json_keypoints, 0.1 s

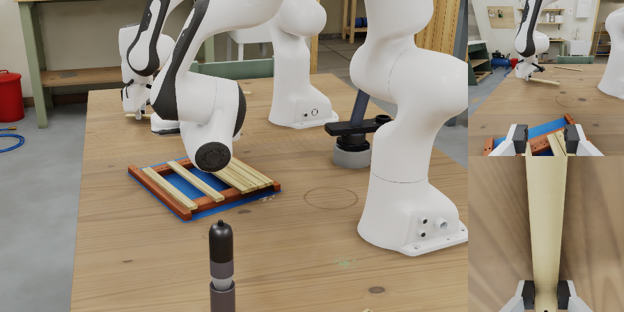R 534 -461 27, -1 1 -100, 36 93 0, 21. L 428 46 194, 0 -100 -1, -100 0 0, 36. Camera 587 1299 625, -18 -90 -40, -98 21 -2
{"right": {"points": [535.9, -461.2, 147.3, 527.1, -479.5, 27.3, 541.6, -441.6, 27.3]}, "left": {"points": [428.9, 165.6, 194.4, 400.6, 45.7, 193.8, 456.2, 45.5, 193.5]}}

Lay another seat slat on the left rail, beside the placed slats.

{"right": {"points": [543.3, -450.1, 174.2, 525.8, -452.0, 55.1, 534.5, -434.0, 55.2]}, "left": {"points": [428.9, 165.7, 194.5, 400.6, 45.8, 193.8, 456.2, 45.6, 193.6]}}
